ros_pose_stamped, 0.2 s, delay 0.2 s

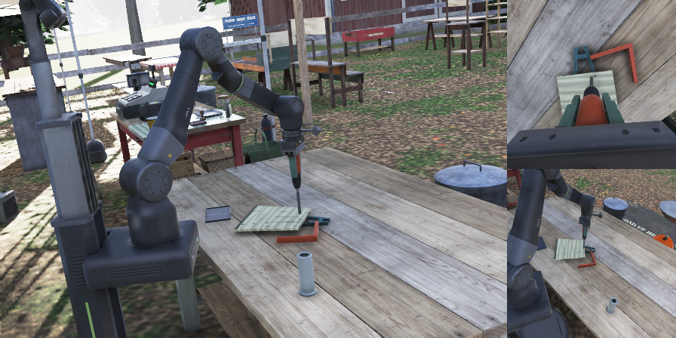R 507 290 196, 0 0 -100, -36 -93 0, 36. Base. Camera 412 -1543 740, -3 96 -27, 99 -1 -11
pose: {position: {x: 0.5068, y: 0.2905, z: 0.1959}, orientation: {x: -0.983, y: 0.181, z: 0.001, w: 0.002}}
gripper: {position: 0.0363}
base: {forward: 0.0000, left: 0.0000, turn_left: 0.000}

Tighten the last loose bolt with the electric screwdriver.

pose: {position: {x: 0.5044, y: 0.2833, z: 0.1903}, orientation: {x: -0.983, y: 0.181, z: 0.001, w: 0.002}}
gripper: {position: 0.0000}
base: {forward: 0.0000, left: -0.0001, turn_left: 0.000}
